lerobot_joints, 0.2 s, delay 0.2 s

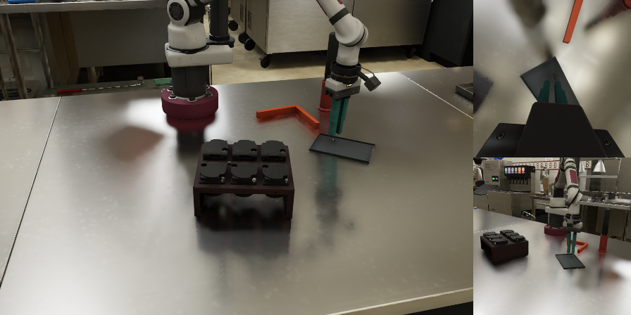R joints -46 48 88 -13 53 -167, 308 330 42, -3 -1 -100, -32 95 0, 10. Camera 1201 -133 531, -84 19 -51, 22 98 1
{"j1.pos": -46.4, "j2.pos": 48.3, "j3.pos": 88.3, "j4.pos": -12.6, "j5.pos": 53.0, "j6.pos": -167.0, "grip.pos": 13}

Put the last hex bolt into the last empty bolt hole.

{"j1.pos": -47.5, "j2.pos": 49.0, "j3.pos": 90.4, "j4.pos": -12.4, "j5.pos": 47.2, "j6.pos": -166.7, "grip.pos": 13}
